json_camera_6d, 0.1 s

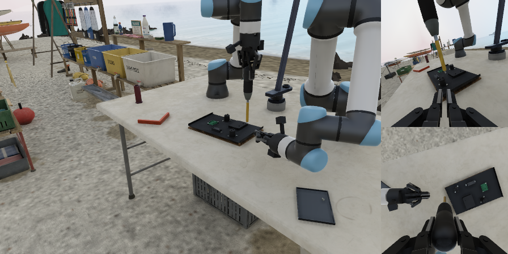R 226 -212 1088, 5 91 41, -39 -36 85, 36. L 272 28 1095, -38 -26 89, 92 2 40, 7. Camera 590, -6 -91 -41
{"right": {"position": [0.226, -0.212, 1.088], "rotation": [-0.921, 0.202, -0.334, -0.387, -0.363, 0.848], "gripper": 0.036}, "left": {"position": [0.272, 0.028, 1.095], "rotation": [0.126, -0.965, -0.231, 0.915, 0.023, 0.402], "gripper": 0.007}}

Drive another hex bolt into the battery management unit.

{"right": {"position": [0.218, -0.216, 1.136], "rotation": [-0.921, 0.201, -0.335, -0.388, -0.364, 0.847], "gripper": 0.021}, "left": {"position": [0.280, 0.038, 1.077], "rotation": [0.307, -0.951, -0.038, 0.879, 0.268, 0.395], "gripper": 0.009}}
